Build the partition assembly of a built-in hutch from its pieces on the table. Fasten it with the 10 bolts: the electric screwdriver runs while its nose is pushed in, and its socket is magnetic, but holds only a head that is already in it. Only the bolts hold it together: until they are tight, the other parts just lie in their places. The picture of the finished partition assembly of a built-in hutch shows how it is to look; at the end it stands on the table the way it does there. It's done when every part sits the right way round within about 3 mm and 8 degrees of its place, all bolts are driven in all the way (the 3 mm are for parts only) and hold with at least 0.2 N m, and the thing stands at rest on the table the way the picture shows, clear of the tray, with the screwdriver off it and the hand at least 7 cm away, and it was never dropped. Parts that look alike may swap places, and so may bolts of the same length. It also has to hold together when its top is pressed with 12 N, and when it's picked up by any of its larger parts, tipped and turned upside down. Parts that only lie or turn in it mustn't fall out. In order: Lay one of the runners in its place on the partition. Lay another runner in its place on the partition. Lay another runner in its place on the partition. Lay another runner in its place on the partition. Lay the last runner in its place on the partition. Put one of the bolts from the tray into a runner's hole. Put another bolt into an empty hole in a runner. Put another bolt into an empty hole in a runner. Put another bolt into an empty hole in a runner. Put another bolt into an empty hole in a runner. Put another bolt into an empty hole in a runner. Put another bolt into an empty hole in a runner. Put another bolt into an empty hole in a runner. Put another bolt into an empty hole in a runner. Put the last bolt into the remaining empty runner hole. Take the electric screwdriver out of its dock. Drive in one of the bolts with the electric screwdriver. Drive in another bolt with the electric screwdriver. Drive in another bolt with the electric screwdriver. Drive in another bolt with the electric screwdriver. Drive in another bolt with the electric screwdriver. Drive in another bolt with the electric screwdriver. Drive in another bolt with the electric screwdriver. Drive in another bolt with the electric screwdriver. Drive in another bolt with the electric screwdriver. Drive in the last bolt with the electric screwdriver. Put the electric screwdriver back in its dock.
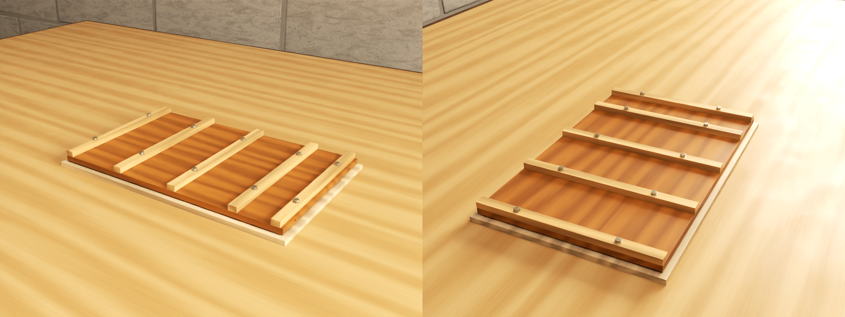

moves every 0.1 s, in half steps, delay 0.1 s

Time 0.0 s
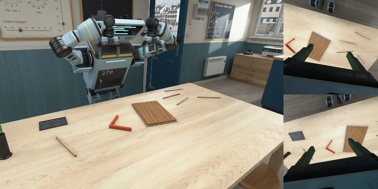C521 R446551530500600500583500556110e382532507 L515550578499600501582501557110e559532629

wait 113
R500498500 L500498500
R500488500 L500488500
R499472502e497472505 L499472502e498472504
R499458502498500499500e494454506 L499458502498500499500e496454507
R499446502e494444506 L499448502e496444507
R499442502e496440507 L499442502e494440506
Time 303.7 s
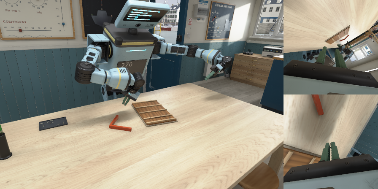C521 R472624520460587528413454518006e422560477 L623591572424557469487440421028e609548641

R583498556523480478500
R583498556523478478500
R583500561523478478500
R584498563523480478500
R581498564521480477500
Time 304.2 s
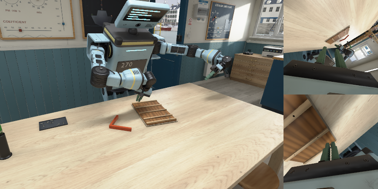C521 R495624536469586541405471490006e441566481 L623591572424557469487440421028e609548641

R581500564520480476500
R576504566520482476500
R570506565519484478500
R556514553514486483500
R537522536509490487500
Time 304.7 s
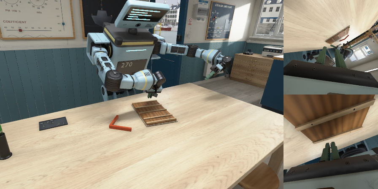C521 R514624552478583551405492471006e458574490 L624591572424557469487440421028e609548641

R519526519505496491500
R507524508503498495500
R501518503
R500510500
R498506499
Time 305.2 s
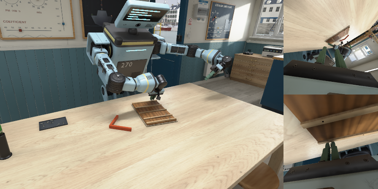C521 R520630558481582554406501466006e461578494 L623591572424557469487440421028e609548641

hold
R500500500
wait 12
R500502500
R498504499
R498506499
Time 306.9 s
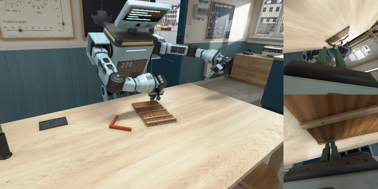C521 R520631558481582554406500466006e461579494 L623591572424557469487440421028e609548641

R500506500
hold
R500504500
R503502499
R503502499
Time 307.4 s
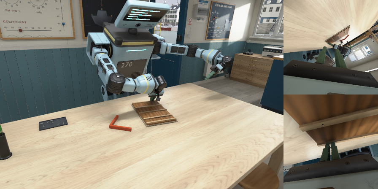C521 R520632558481582554406500466006e461579495 L623591572424557469487440421028e609548641

R502500501
hold
R499500502
hold
R498500499
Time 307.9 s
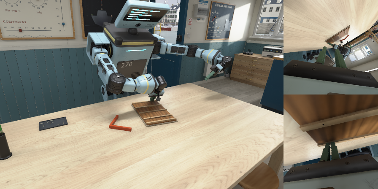C521 R520632558481582554406500466006e461579495 L623591572424557469487440421028e609548641

R497500496
R499500497
R501500498
hold
R502500501
hold
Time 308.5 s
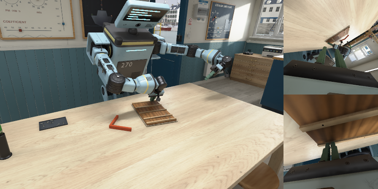C521 R520632557481582554406500466006e461579495 L623591573424557469487440421028e609548641

R500500500
hold
R498502499
hold
R498504499
R500506500
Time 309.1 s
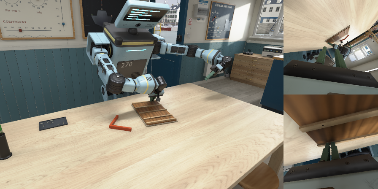C521 R520633557481582554406500466006e461579495 L623591572424557469487440421028e609548641

R500506500
hold
hold
hold
hold
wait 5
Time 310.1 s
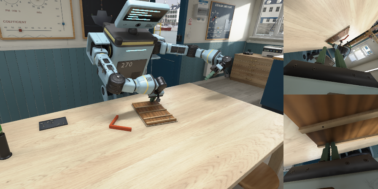C521 R520634558481582554406500466006e461580495 L623591572424557469487440421028e609548641

hold
hold
hold
hold
hold
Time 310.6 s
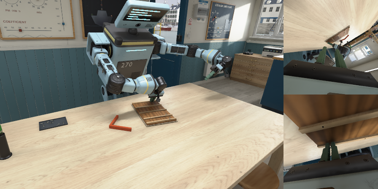C521 R520634558481582554406500466006e461580495 L623591572424557469487440421028e609548641

hold
hold
hold
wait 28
R500500500500500500515
R500500500500500500507
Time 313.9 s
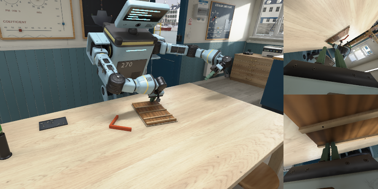C521 R520634558481582554406500466006e461580495 L623591572424557469487440421028e609548641

hold
hold
hold
R500498500
R500494500
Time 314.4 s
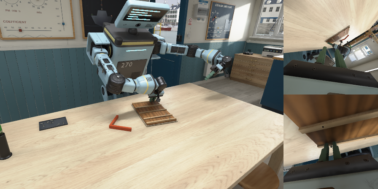C521 R520634557481582554406500466013e461580495 L623591572424557469487440421028e609548641

R498484499499500502500
R495472497499502502517
R482464488497506505500
R464464478494510511500
R445472468492516519500
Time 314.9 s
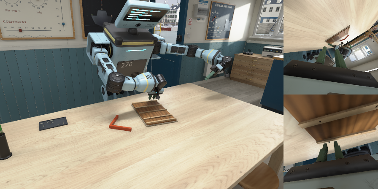C521 R518628556480582553405498468029e459577493 L624591573424557469487440421028e609548641

R426484460489520524500
R417492451487522525500
R415496447487524525500e430474465
R416500446487524525500
R416502446486524526500
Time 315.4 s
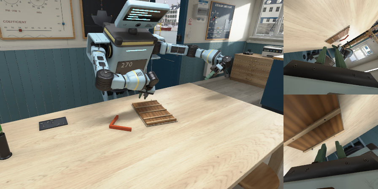C521 R498623545474583549404476488030e444571483 L623591572424557469487440421028e609548641

R412502448486524526500
R410500447484524525500
R411500450484524525500
R413502451482524525500
R412504453483524523500
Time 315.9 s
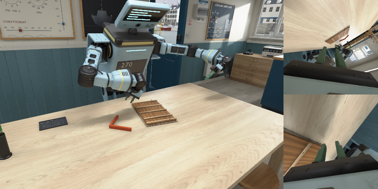C521 R477624532466583545411457513030e422565478 L623591572424557469487440421028e609548641

R410504452483524523500
R410502452481524522500e425472505
R412502453480522524500
R413502455480522524500
R413500455480524521500
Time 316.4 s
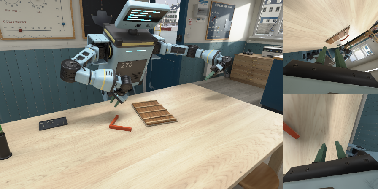C521 R450624517457582539430443543030e401558479 L623591572424557469487440421028e609549641

R412500457480524521500
R411500459480522521500
R409500458479522523500e436476531
R407500457477524522500
R408500455476524519500
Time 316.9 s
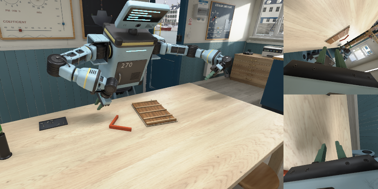C521 R427624506451580534452442565030e381553486 L623591572424557469487440421028e609548641

R409502458478522520500
R411502459476522519500
R411502459476522519500
R408500460474522518500
R405500460474522518500
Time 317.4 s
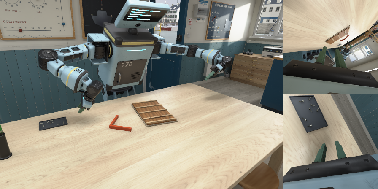C521 R400625493443577529482454587030e365548497 L623591572424557469487440421028e609548641

R405502460474522518500
R410502461474520518500
R411500463474520518500
R408498464474522515500
R407504466474520515500
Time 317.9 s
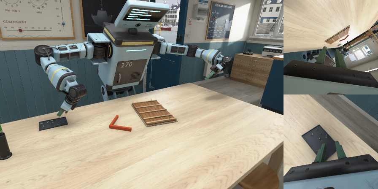C521 R374625483435573523507475597030e356544507 L624591572424557469487440421028e609548641

R412512469474518515500e483498523
R430518474478514511500
R450524482485510508500
R473528490491506504500
R493530496496502503500
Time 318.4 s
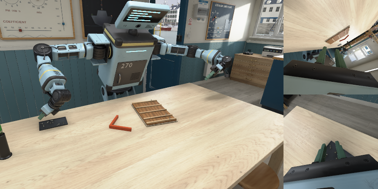C521 R354628476431570519524497597030e352544512 L623591572424557469487440421028e609549641

R500522500
R500512500
hold
R503502499
hold
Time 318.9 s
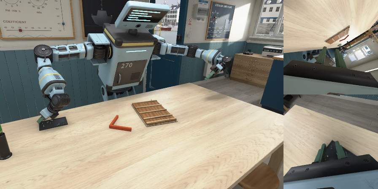C521 R352633475430569518525500597030e354545510 L623591572424557469487440421028e609549641

hold
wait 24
R500500500500500500483
R498502499
R499506497
R501508498
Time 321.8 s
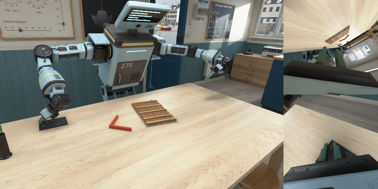C521 R353634475430569518525500597016e354545510 L623591572424557469487440421028e609549641

R500508500
R500510500
R500510500
hold
R502504501
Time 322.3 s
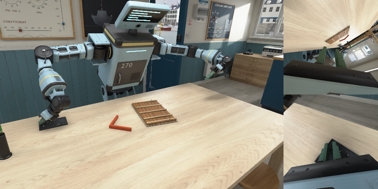C521 R352636474430569518525500597013e355546508 L623591572424557469487440421028e609549641

R502502501500500500487
hold
hold
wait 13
R500498500
R500494500
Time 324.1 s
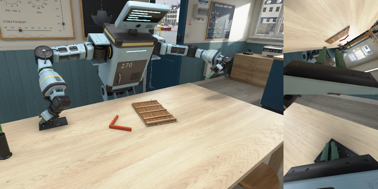C521 R353636474430569518525500597006e355546508 L623591572424557469487440421028e609549641

R503484499
R505468498498498499500
R516458495499494497500
R537456490499490493500
R561462483499484488500
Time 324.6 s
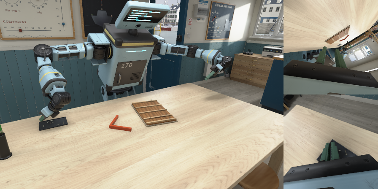C521 R354630474431570516523500597006e353544511 L623591572424557469487440421028e609549641

R583472477498476483500
R596484477499472481500
R598494478500470479500
R598500482501470480500
R597502489502470479500
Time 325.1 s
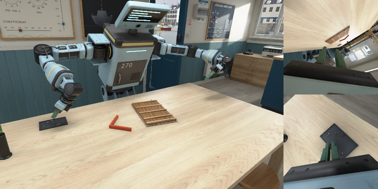C521 R377624468440580501501499600006e355544509 L624591572424557469487440421028e609549641

R594502494502470479500
R590502496504472480500
R590502501507470479500
R592504506507470479500
R589504512508472481500
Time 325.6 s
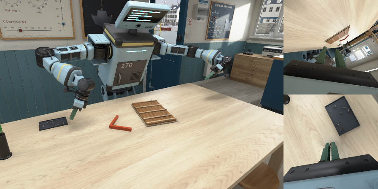C521 R403624467459590490472498596006e360547502 L623591572424557469487440421028e609549641

R586504512510470481500
R585502516510470481500e525502475
R582500521510470481500
R581498523511470483500
R577502530513472484500
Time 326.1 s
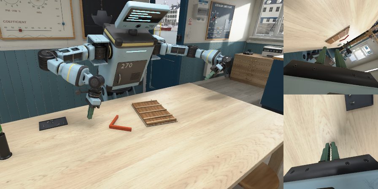C521 R426625471478597489446497584006e367549496 L623591572424557469487440421028e609549641

R573504533516472483500
R572502534516470483500
R572500539515470485500
R570498547516470488500
R567496552517470489500
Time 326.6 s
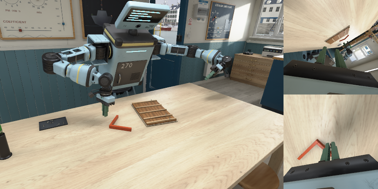C521 R447625480494600499424496565006e376552489 L623591572424557469487440421028e609549641

R568498555518470487500e545508476
R566498558519470490500
R562496563518470492500
R558498565520472493500
R558498570522472494500
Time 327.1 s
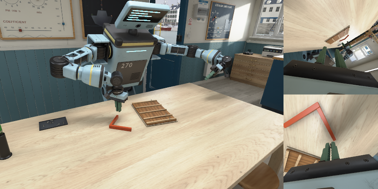C521 R465624496502599516408495540006e389555483 L623591572424557469487440421028e609549641

R554498572522470494500e562516481
R551498575521470495500
R548498580520470497500
R548496583520472497500
R545498585522472498500
